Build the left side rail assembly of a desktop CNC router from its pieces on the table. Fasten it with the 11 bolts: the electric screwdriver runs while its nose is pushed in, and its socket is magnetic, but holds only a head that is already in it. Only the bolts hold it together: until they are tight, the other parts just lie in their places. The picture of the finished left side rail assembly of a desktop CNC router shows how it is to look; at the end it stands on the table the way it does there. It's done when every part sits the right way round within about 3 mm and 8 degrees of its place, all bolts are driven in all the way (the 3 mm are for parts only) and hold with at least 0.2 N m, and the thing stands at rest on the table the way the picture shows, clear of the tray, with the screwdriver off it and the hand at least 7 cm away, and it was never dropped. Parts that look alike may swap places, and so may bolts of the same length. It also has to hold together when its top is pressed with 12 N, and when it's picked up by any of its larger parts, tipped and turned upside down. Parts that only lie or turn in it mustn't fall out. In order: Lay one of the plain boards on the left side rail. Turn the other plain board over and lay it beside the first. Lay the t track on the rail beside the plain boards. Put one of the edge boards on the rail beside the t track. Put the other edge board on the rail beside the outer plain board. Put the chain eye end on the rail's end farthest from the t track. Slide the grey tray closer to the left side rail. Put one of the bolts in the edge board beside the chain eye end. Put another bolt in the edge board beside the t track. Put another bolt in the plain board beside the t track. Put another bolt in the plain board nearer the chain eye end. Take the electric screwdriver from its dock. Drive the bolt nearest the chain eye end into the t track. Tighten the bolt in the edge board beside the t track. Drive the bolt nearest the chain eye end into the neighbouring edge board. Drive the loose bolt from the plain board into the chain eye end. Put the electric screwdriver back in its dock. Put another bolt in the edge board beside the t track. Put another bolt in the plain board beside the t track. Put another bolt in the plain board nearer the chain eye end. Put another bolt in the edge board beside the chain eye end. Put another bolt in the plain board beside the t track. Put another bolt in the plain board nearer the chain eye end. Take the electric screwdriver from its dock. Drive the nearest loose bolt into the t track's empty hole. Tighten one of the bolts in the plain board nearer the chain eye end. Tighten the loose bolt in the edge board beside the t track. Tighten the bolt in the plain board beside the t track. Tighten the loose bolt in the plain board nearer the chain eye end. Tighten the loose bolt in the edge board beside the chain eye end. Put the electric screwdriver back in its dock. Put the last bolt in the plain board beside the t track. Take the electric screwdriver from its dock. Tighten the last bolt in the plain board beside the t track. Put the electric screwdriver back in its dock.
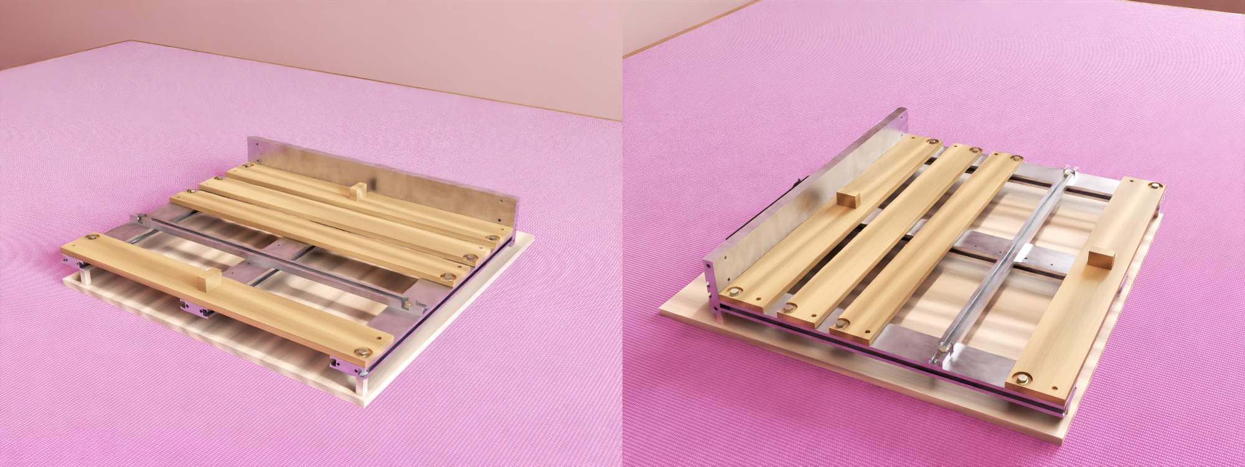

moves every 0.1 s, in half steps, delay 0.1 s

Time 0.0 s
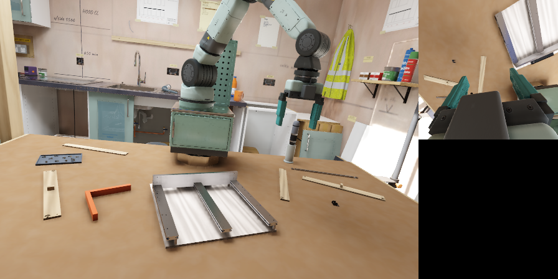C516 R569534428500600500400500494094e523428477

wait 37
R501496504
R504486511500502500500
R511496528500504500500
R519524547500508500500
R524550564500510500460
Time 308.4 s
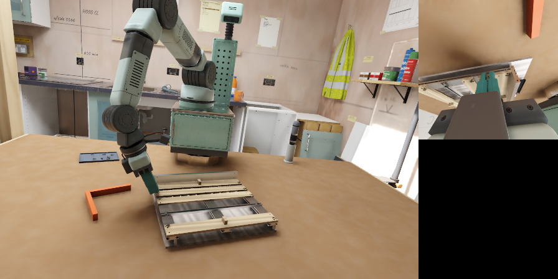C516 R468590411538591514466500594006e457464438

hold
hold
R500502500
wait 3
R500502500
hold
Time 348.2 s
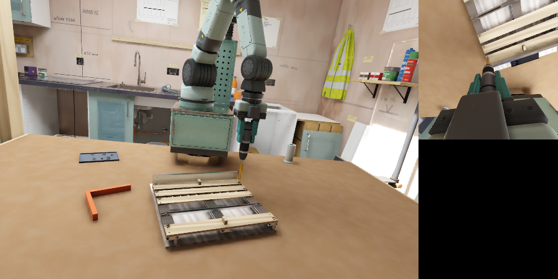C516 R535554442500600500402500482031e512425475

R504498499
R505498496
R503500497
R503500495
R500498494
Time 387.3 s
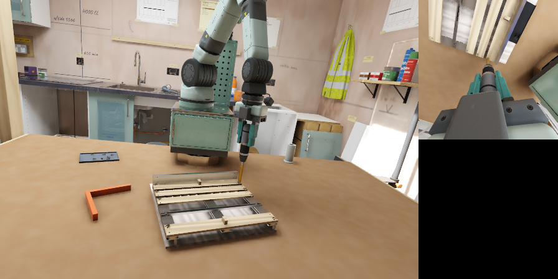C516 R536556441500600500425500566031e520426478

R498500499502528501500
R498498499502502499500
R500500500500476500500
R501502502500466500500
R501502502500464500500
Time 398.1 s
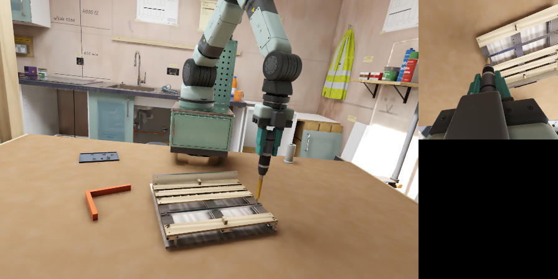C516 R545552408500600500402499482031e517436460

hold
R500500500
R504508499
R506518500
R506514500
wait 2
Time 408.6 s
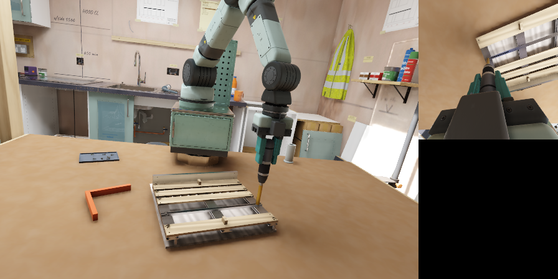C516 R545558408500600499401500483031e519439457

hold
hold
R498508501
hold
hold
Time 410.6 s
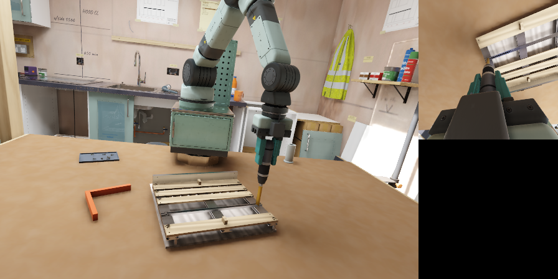C516 R545559408500600499402500483031e519439457

R500506500
R500500500
R498494501
R498492501
R498490501
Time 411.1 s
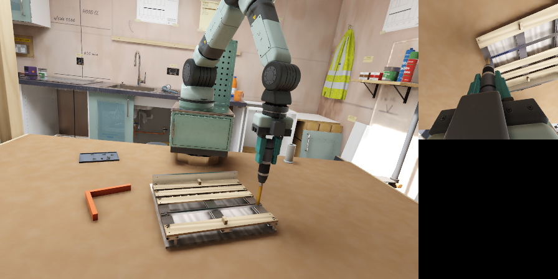C516 R545558408500600499402500483031e519439457

R500486500
hold
hold
hold
hold
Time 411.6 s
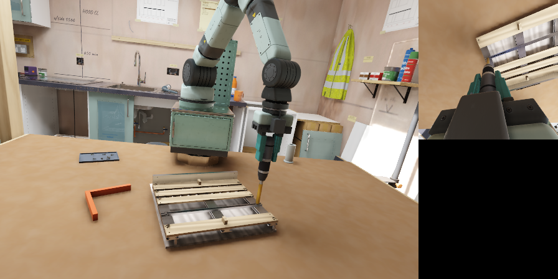C516 R545556408500600499401500483031e518438458

hold
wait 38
R495494497
R486488488
R471486475
R455488462
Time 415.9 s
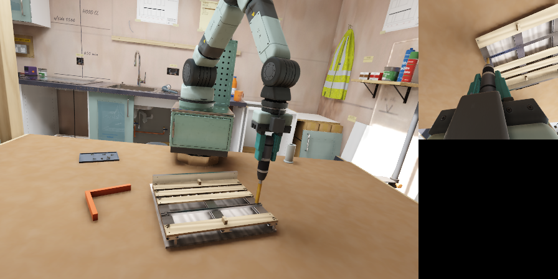C516 R544555407500600499401500483031e518438458

R441492451
R430496444
R423496440
R419494441500498500500
R416494444
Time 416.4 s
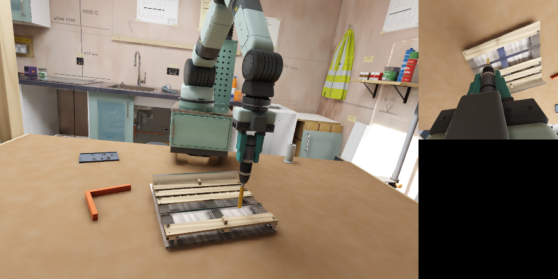C516 R528554394500600499401500483031e508440452

R413492449
R415492455
R413492456
R414494457
R419496462
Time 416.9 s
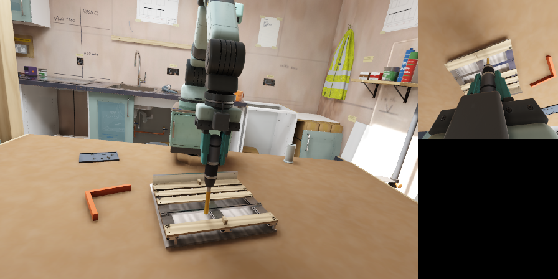C516 R504552381500600500402500482031e496444445

R430496469
R442498476
R454502481
R471506486
R485508492
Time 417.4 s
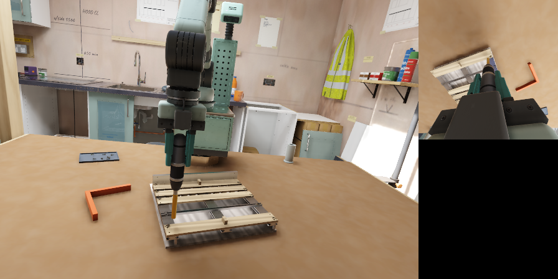C516 R487552373500600500402500482031e487448441

hold
hold
R500498500
hold
hold
R500498500
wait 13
R500504500
R500508500
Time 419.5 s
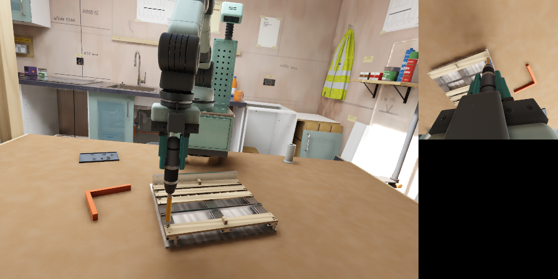C516 R485553372500600499402500482031e486450440

R500506500
hold
hold
R500500500
hold
R500500500
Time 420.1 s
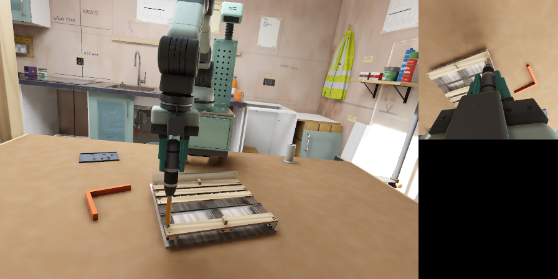C516 R485555372500600499402500482031e486450440

R500500500
hold
R500500500
R500502500
hold
hold
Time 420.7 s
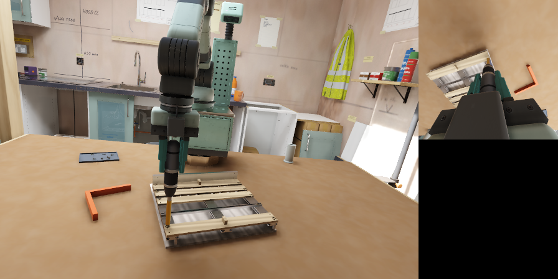C516 R485555372500600499402500482031e486451440

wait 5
R502500499
R504500499
R504500499
R501500498
R499500496
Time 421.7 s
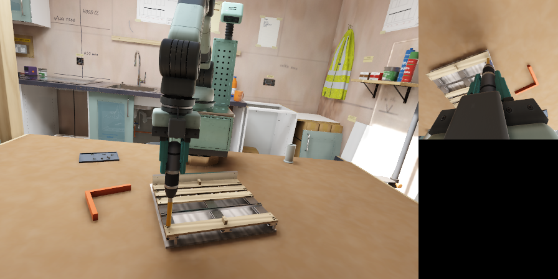C516 R485556371500600499402500482031e486451439

R499502496
R497502497
R496502499
R494500500
R496500501
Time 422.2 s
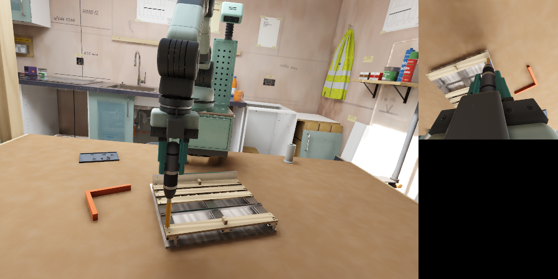C516 R485556371500600500402500482031e486452439

R497502503
R497502505
R497500505
R499500504
R501500504
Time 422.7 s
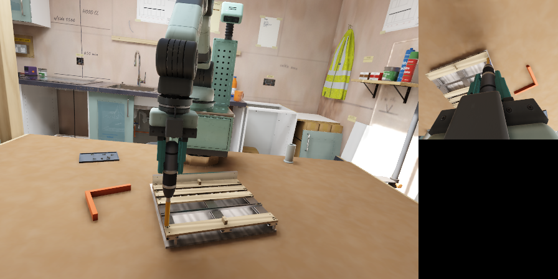C516 R484555371500600499402500482031e485451439

R503500503
R505500503
R504500501
R504500501
R504500499
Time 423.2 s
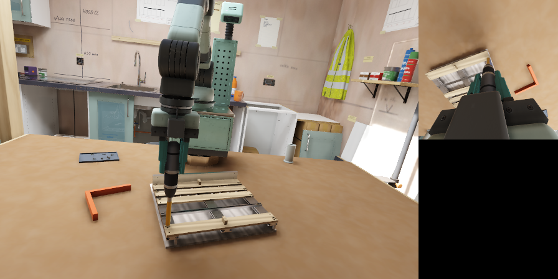C516 R485556372500600499402500482031e486451440

R505502496
hold
R503500497
R501500498
R500500500
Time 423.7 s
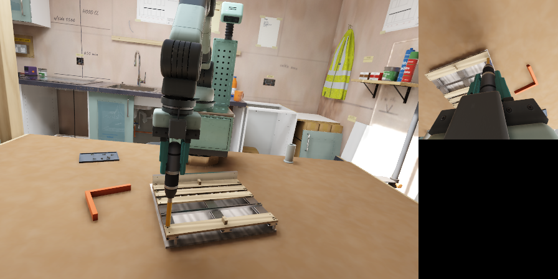C516 R485556371499600500402499482031e487451439

R498500501
R496502501
R496500499
R496500499
hold
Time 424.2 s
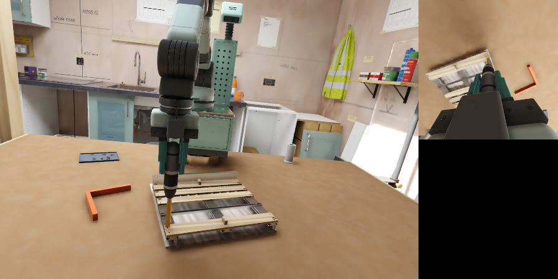C516 R485556372500600500402500482031e486451439

R498502501
R500502500
hold
R500500500
hold
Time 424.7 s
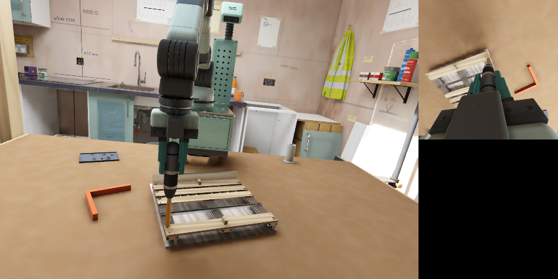C516 R485556372500600500402500482031e486451439

hold
R500500500
hold
hold
hold
hold
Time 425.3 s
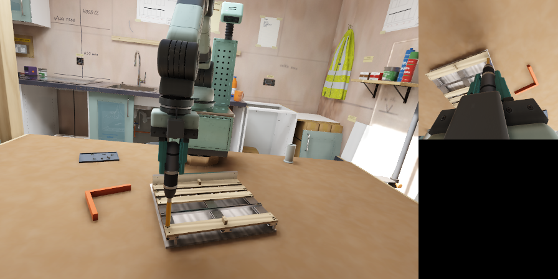C516 R485556372500600499402500482031e486451439

R502500499500508500500
R504500499500522500500
R504502499500532500500
R501502498500536500500
R498500499500538500500
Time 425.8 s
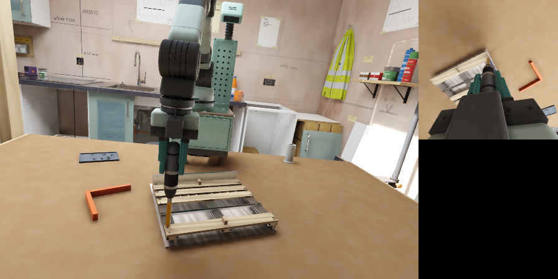C516 R485556372499600500400499496031e487451439

R498500499500536500500
R496500501500536500500
R497502503500536500500
R499500504500536500500
R501500504501536502500
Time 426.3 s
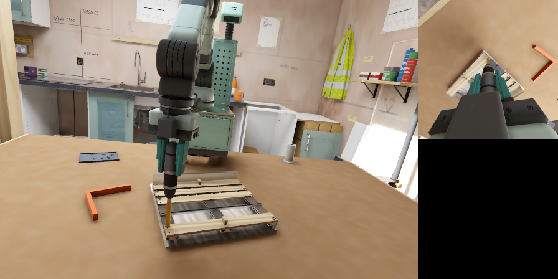C516 R484556372500600500405500530031e490451439

R502502501501536502500
R502502501502536499500
R502502499502536499500
R502502499502536499500
R502500499502536499500
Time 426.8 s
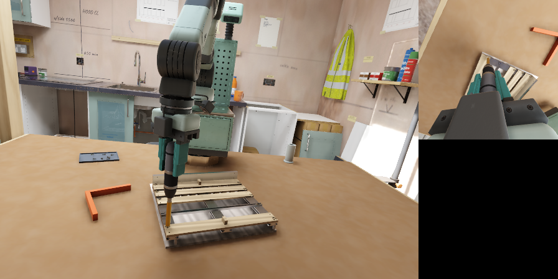C516 R485556372499600500420500560031e494452439

R500502500500536500500
R500502500500518500500
R498500501500490500500
R498500501499470498500
R498502501500464500500
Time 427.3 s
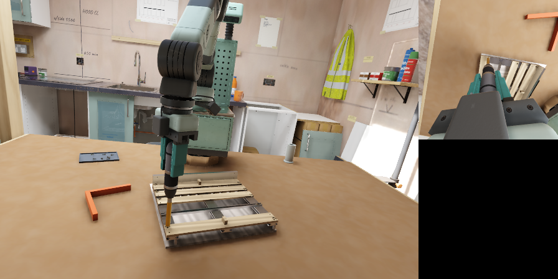C516 R485556372499600500433499574031e495452439

R500502500500464500500
R501502502500464500500
R501500502500462500500
R502500499502462499500
R500500500502464499500
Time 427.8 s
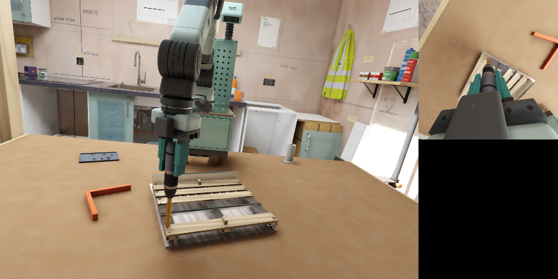C516 R485556372499600499412500547031e492451439

R500502500500464500500
R500502500500464500500
R500500500500464500500
R500500500500464500500
R500502500500464500500
